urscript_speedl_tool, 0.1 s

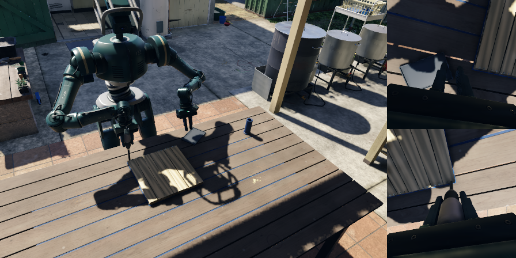R -281 959 1098, 1 100 -1, -87 0 -49, 34. L 32 990 1287, 17 94 -30, -87 0 -49, 20. Base. Camera 1104, 4 61 79, 100 -6 0

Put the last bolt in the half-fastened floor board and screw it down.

speedl(in_tool([0.000, 0.000, 0.007, 0.00, 0.00, 0.00]), a=5) # right
rq_move(199) # right
speedl(in_tool([0.000, 0.000, 0.000, 0.00, 0.00, 0.00]), a=5) # left
rq_move(209) # left
set_base([0.000, 0.000, 0.00])
